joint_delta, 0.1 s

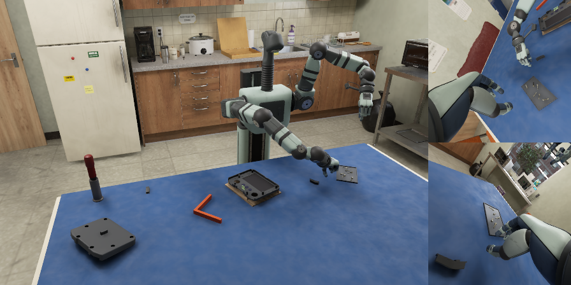R joints 103 -9 27 51 -41 -49 -55, 506 131 819, -13 19 -97, -25 94 21, 13, tips 13 21 105, 13 57 105, 5 36 62, -8 34 55. L joints 165 -3 -57 111 -67 -32 -31, 411 332 1038, -1 0 -100, -87 49 1, 13, tips 13 -21 104, 13 -58 105, 6 -37 62, -8 -34 55. Torso joints 604. Base. Camera 1583 -696 1615, -87 22 -44, 26 96 -3

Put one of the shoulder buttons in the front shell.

R499501500497496493497499t500500500i500500500m500500500r500500500 L500500500500500500500501t500500500i500500500m500500500r500500500 B500500500
